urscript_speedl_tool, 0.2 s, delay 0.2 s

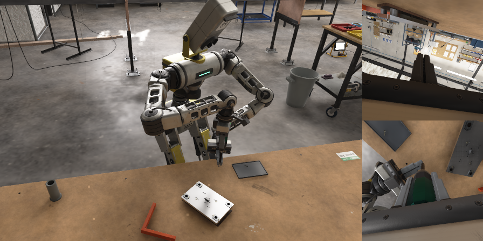R 192 716 885, 3 100 -1, -30 0 -95, 35. L 193 837 895, -7 13 -99, 100 0 -7, 2. Base. Camera 925, 1 57 82, 100 -2 0

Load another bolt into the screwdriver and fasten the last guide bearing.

speedl(in_tool([0.001, -0.001, -0.017, 0.00, 0.00, 0.00]), a=5) # right
rq_move(197) # right
speedl(in_tool([-0.002, 0.000, -0.001, 0.00, -0.01, 0.01]), a=5) # left
rq_move(255) # left
set_base([0.000, 0.000, 0.00])
